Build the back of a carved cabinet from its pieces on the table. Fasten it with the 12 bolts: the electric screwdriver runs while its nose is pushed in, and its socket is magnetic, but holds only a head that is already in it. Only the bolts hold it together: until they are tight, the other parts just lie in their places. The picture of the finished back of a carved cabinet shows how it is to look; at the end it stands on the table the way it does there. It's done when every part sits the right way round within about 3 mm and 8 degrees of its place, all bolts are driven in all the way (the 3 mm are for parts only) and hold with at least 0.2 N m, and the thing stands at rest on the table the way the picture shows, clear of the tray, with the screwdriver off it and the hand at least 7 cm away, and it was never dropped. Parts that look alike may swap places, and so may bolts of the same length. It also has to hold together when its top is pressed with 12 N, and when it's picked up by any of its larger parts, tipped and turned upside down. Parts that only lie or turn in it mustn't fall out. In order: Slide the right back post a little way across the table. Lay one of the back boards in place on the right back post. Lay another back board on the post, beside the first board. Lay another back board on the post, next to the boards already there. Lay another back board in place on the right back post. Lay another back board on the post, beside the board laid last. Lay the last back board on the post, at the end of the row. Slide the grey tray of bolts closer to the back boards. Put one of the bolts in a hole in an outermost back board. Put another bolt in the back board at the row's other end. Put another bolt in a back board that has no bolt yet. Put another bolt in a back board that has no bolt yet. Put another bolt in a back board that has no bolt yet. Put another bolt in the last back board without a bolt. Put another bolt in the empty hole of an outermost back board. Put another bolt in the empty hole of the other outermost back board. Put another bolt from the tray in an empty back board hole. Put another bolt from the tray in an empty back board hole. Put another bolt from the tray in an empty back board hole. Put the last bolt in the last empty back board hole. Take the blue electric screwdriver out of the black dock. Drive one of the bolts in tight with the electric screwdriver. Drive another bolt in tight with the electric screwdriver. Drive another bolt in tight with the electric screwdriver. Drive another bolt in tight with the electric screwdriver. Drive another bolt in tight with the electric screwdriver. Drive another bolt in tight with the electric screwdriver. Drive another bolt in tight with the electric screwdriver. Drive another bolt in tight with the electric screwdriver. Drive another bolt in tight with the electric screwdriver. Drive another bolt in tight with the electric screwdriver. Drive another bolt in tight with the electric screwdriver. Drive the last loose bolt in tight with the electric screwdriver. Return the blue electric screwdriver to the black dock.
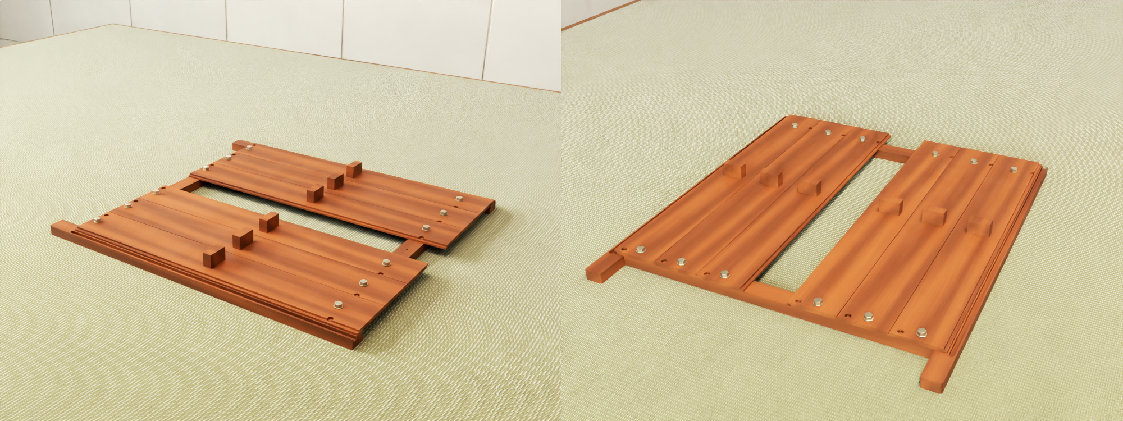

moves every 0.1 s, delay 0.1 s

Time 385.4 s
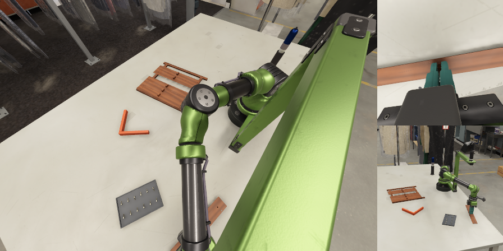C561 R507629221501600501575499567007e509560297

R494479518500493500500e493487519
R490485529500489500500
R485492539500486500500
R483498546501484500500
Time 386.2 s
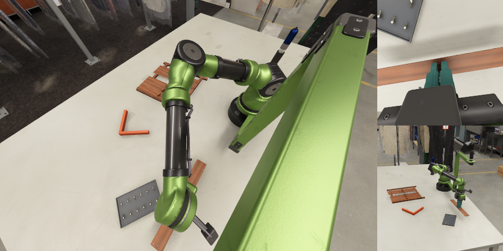C561 R497620249500600500547500588007e501551325

R482501551501485500500e501495545
R482500550501485500500
R482500550501486500500
R483499551501486500500e510495543
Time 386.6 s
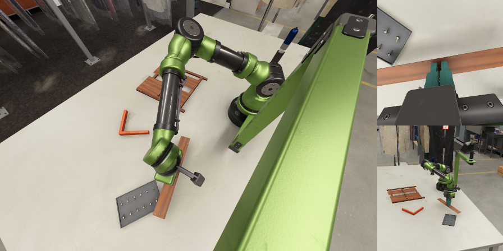C561 R489620270501600500526500597007e501548345

R484499552500487500500
R485500552500487500500
R486500552501487500500
R488501553501488500500e519497536
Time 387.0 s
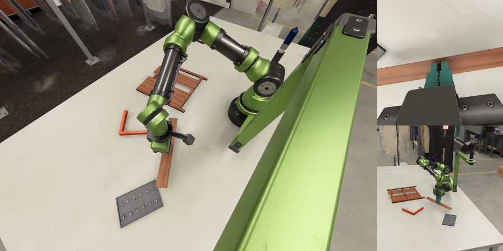C561 R481620292500600500506500600007e507546364

R489501553500488500500
R491501552500488500500
R493501553501488500500e524498530
R494500553501488500500
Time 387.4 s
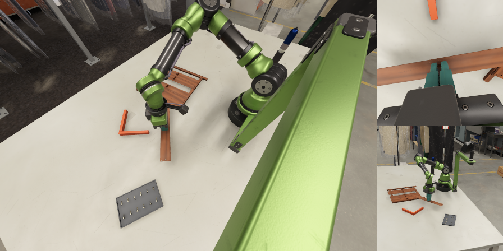C561 R477621315500600500488501599007e516544379

R496499553501488499500
R498499553501489500500e527498524
R499500553500489500500
R501500553500488500500
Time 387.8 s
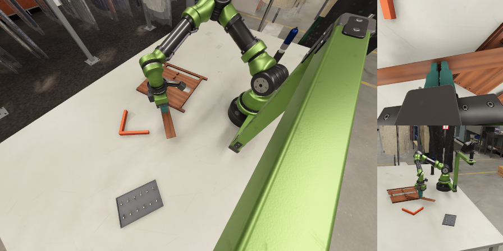C561 R475620338501600500471500596007e528543391

R504500554500487500500
R506501554501487500500e530500517
R508501554501487500500
R509501553500487500500
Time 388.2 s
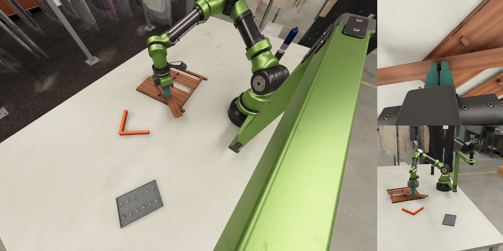C561 R476621361500600499454501589007e540543399

R511500553500487500500e527501511
R512500552501486499500
R514500551501485500500
R515500551500484500500e525502507
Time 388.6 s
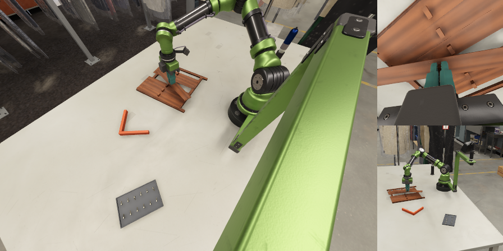C561 R481621383501600499437501578007e552543404

R516500551500483500500
R516502548501483500500
R515505542501485500500e515505505
R512508533500488500500
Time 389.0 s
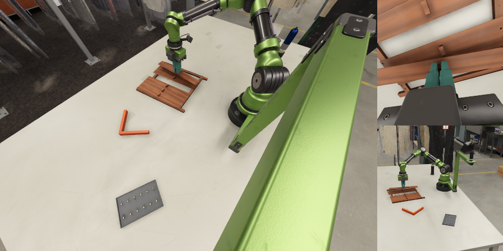C561 R487621405501600499420501561007e562544406

R508513522500492500500
R504514512501495500500
R502512505
R500507501
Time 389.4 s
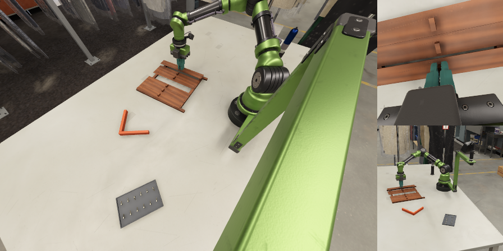C561 R491626415501600499413501550007e565547408

R500503500
hold
R500500500
hold
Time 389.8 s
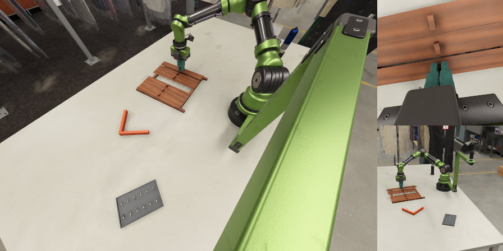C561 R491628415501600500413501549007e565548409

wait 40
R499501500
hold
R499502500500500501500
R498503500
hold
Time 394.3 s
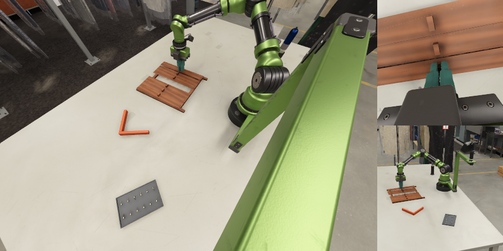C561 R491628415500600500413500549007e565548409

R500502500
R500502500
R500503500
hold
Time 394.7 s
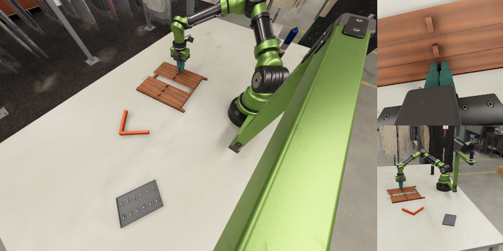C561 R490629415500600500413500549007e565549409

hold
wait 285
R500502500501500500515
hold
hold
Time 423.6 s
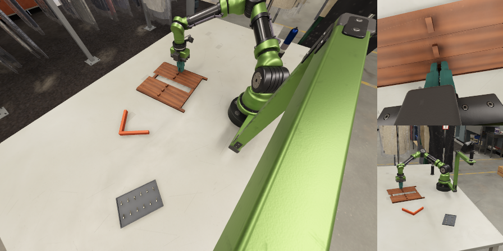C561 R490629415500600500413500549007e565549409

hold
hold
hold
hold
R501498499
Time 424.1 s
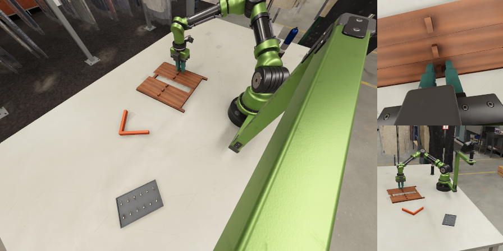C561 R490630415500600500413499549022e564549409

R500494499
R499487497e502496499
R498483492500501500500
R496483482500503500500
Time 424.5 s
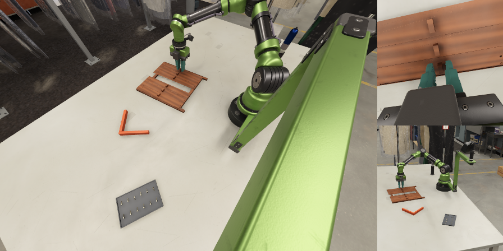C561 R490626414500600500413499549022e565548409

R493485471500505500488
R490489460499507500500
R488493453499508500500e486494495
R488496450500508500500
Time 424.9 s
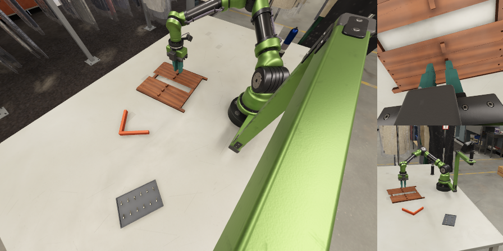C561 R487620401500600500417500556020e563543406

R488497449500508500500e479498495
R488497449499508500500
R488497450499508500500
R489497450500508500500e473498490
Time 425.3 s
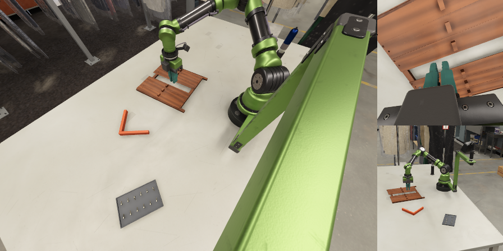C561 R482619379500600500425500566009e554542404

R489497449500508500500
R488498449499508500500
R488498449499508500500e468502485
R488498450499508500500
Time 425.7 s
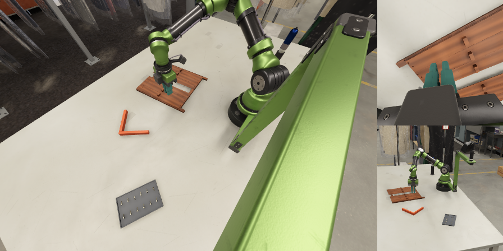C561 R477618357500600501433500574009e542540398

R488498450499508500500
R489499450500508500500e467504477
R488500449500508500500
R488500450499508500500
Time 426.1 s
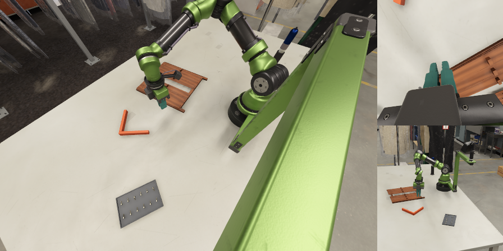C561 R472617336501600501443500582009e527541389

R488499451499508500500
R488500451499507500500e472507468
R488500450499506500500
R488500450500505501500
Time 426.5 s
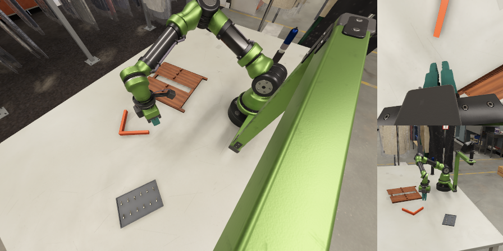C561 R467617314502600500452500588009e514543376

R488501450500505501500e477509461
R488502449
R488502450499502500500
R488502450
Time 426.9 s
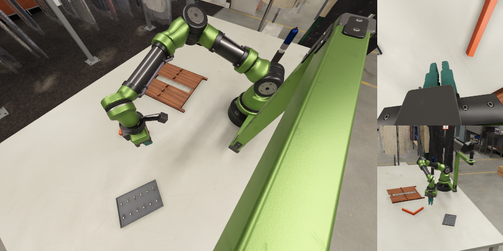C561 R462618293501600501457500590009e504547358

R487502450e488513453
R488503450500500501500
R488503450
R488503454
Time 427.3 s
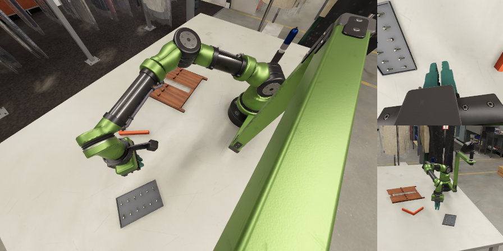C561 R457619271501600501458500591009e499552337

R489503460
R492502471
R495501481
R496500491
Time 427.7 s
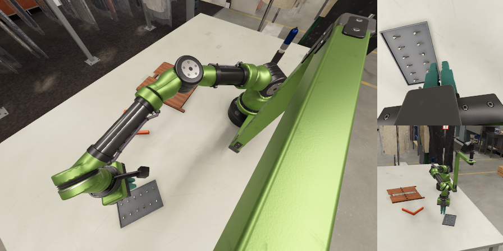C561 R454620256501600501458500591009e500557317

hold
hold
hold
hold
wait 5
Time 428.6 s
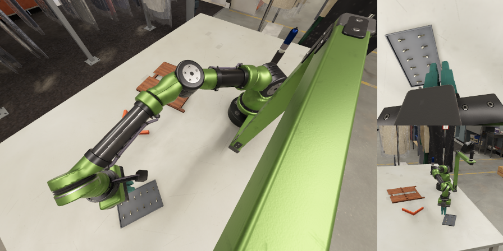C561 R453620254501600500458500591009e501558314

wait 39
R500503499
R500507499
R500514498e497511501
R500519498
R500519498500499500500
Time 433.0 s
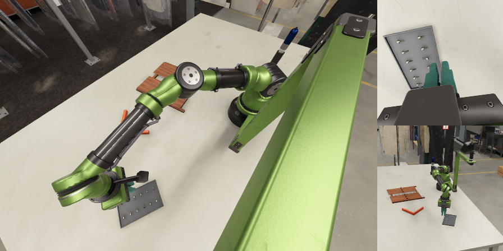C561 R453623254501600500458500591009e500560314

R500516498
R500513499
R500509500
R500505500
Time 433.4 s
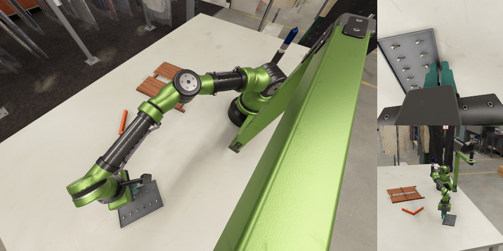C561 R453630253501600500457500590009e500564314

R500503500
hold
R500501500
R500500500500500500491
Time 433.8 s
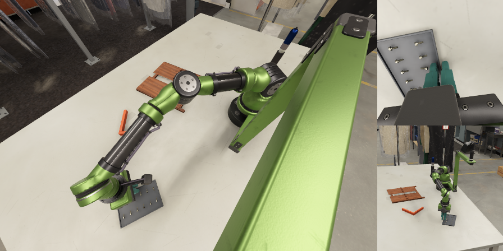C561 R453632253501600500457500590009e499565314

hold
hold
hold
hold
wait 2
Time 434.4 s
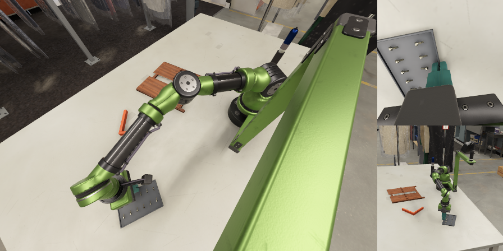C561 R453632253501600500457500590003e500565314

hold
hold
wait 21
R501499503
R502499505
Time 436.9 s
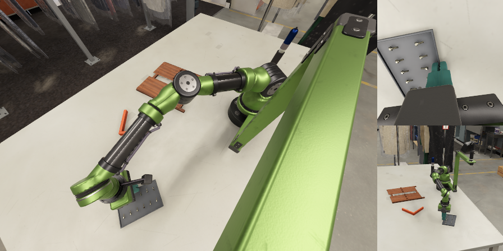C561 R453632253501600500457500590003e499565314

R503499509
R505499512
R507499515
R508499517
